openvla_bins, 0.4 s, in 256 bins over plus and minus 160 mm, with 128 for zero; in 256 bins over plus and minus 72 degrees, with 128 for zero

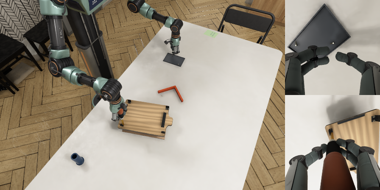R -117 107 1000, 7 57 82, 46 -75 48, 18, tips 0 -18 145, 12 16 146, -12 18 146. L 242 -337 1461, 5 55 83, -30 -79 54, 11, tips 0 15 130, 12 -14 131, -12 -14 131. Base. Camera 1088, -5 -56 -83

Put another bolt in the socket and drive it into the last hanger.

129 128 128 128 128 128 7 128 128 128 128 128 128 128 128 128 128 128 128 128 128 128 22 128 128 128 128 128 128 128 128 128 128 128 128
